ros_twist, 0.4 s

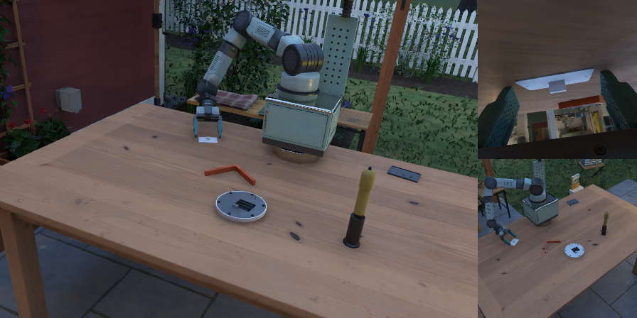R 64 -370 20, 66 38 -64, -50 87 0, 90. Camera 1514 310 696, -84 -31 -44, -38 92 8

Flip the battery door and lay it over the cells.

twist: {linear: {x: -0.012, y: -0.007, z: 0.091}, angular: {x: -0.42, y: 0.06, z: 0.33}}
gripper: {position: 0.053}
